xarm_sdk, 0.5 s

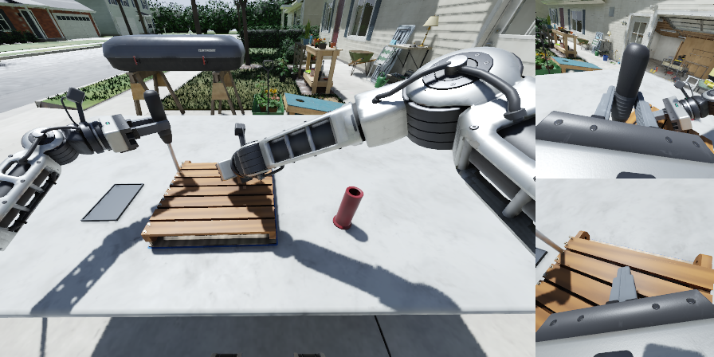R 572 112 69, 66 41 -62, 53 -85 0, 0. L 582 276 213, 65 -76 -3, -76 -65 0, 34. Base. Head 0 40. Camera 124 0 405, 77 0 -64, 0 -100 0
right.set_servo_cartesian([572.0, 112.0, 69.0, 180.0, -51.5, 32.0])
right.set_gripper_position(0)
left.set_servo_cartesian([581.9, 276.1, 213.4, 176.9, -88.4, -46.4])
left.set_gripper_position(260)
base.move(0.0, 0.0, 0.0)
head.move(0.1, 39.9)

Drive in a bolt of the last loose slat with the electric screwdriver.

right.set_servo_cartesian([585.3, 111.6, 75.4, 180.0, -49.9, 31.9])
right.set_gripper_position(2)
left.set_servo_cartesian([620.5, 277.6, 221.5, 175.6, -88.4, -45.0])
left.set_gripper_position(183)
head.move(0.2, 39.9)
